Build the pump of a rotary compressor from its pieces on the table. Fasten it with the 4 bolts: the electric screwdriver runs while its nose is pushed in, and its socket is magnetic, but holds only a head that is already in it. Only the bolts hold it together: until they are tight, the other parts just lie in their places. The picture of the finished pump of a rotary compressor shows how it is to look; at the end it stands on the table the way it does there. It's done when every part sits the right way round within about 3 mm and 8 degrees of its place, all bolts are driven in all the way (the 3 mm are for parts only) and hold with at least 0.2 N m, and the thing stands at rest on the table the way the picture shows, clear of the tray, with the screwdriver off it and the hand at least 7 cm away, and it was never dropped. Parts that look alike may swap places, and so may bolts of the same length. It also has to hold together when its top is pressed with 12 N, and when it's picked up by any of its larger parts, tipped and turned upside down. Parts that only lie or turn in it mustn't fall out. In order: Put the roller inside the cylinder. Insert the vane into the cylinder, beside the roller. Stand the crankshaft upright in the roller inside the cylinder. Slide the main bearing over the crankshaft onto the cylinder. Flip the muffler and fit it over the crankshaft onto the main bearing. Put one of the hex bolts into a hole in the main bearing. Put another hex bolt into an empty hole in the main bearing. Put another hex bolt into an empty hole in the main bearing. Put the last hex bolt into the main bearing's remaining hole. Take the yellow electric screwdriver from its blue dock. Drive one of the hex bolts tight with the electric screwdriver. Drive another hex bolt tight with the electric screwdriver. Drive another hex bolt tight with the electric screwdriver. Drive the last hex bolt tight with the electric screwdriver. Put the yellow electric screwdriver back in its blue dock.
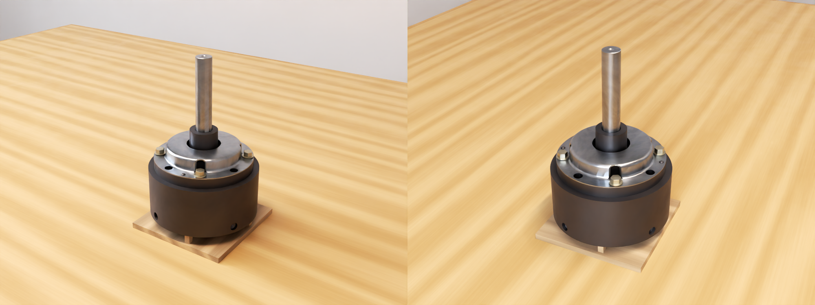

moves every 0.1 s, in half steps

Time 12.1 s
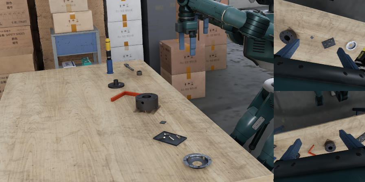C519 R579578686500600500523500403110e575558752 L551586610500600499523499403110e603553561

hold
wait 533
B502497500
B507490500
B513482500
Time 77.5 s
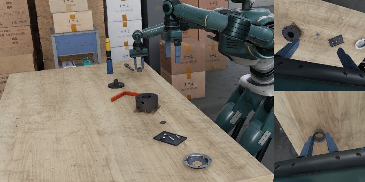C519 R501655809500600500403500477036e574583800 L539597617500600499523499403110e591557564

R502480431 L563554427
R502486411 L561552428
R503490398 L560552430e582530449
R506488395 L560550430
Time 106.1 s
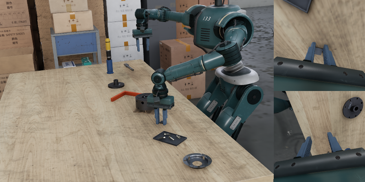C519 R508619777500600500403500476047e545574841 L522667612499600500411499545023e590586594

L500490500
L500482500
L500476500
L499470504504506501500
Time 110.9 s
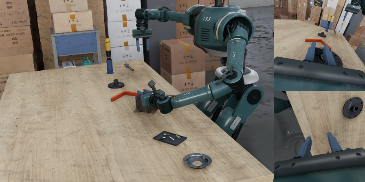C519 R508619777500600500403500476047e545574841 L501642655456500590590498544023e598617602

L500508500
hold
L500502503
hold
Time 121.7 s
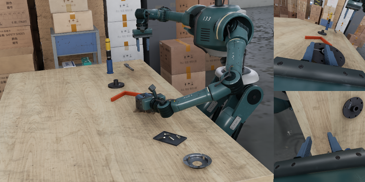C519 R508619777500600500403500476047e545574841 L502647656457501590590498543029e597619604

L497496497486498497500
L497494500479500493495
L496494501475502489500
L496494499469500486495
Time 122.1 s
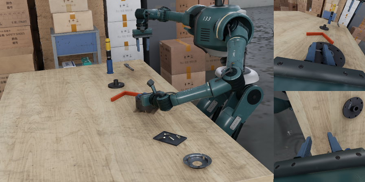C519 R508619777500600500403500476047e545574841 L501646656457516589590499544020e597613600

L497498500468500484500
L496500501466500483496
L496502501466500483500
L496500501466500483497
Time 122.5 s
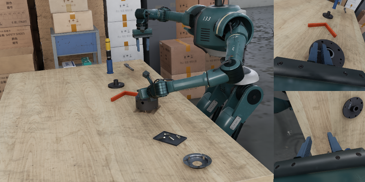C519 R508619777500600500403500476047e545574841 L500646656460542582590499544011e594603596

L499502501466500483500
L500504503468500484493
L500506503472500486500
L499504501477500489500
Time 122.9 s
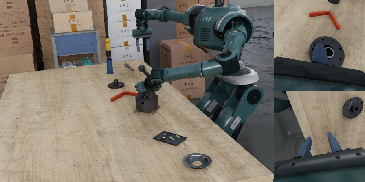C519 R508619777500600500403500476047e545574841 L500647657467564569590499544000e589595596

L499500499484500493500
L500498497492500494500
L500500500497500497500
hold
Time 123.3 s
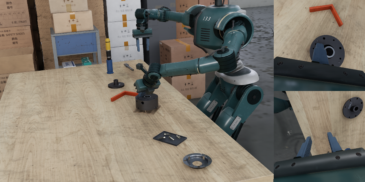C519 R508619777500600500403500476047e545574841 L500647656469571564590499545000e587593596

L500502500
hold
hold
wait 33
L500502500
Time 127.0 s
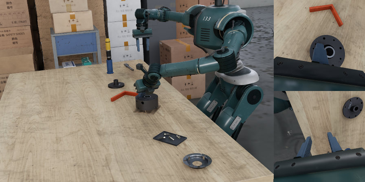C519 R508619777500600500403500476047e545574841 L500647656469570564590499544000e587593596

L501504499
L501504499
L500504500
hold
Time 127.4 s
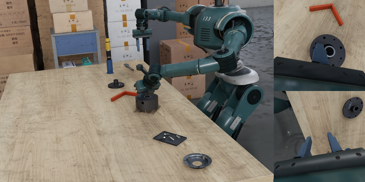C519 R508619777500600500403500476047e545574841 L500648656469570564590499544000e587593596

L500504500
hold
L499504499
L500500500
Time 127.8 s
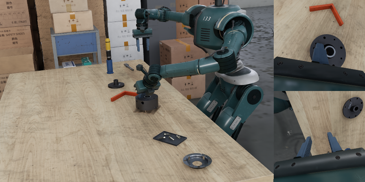C519 R508619777500600500403500476047e545574841 L500648656469570564590499544000e587594596

L500500500
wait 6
L501502501
hold
L503502503
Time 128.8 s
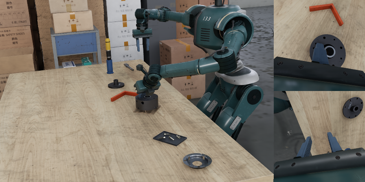C519 R508619777500600500403500476047e545574841 L500648656469570564590499544000e587593596

L503502503
hold
L503502500
hold
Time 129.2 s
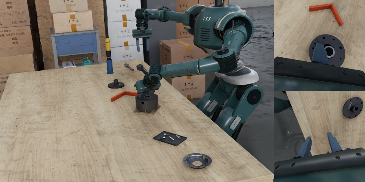C519 R508619777500600500403500476047e545574841 L500648657469570564590499544000e588593596

L500500500
L500498500
L499496501
L497490500
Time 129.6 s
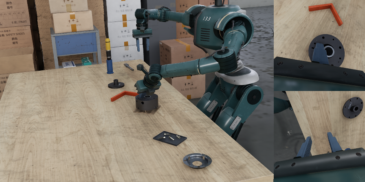C519 R508619777500600500403500476047e545574841 L501648657469570564590499544000e588593596

L493482499
L490476496
L487470493
L489474491
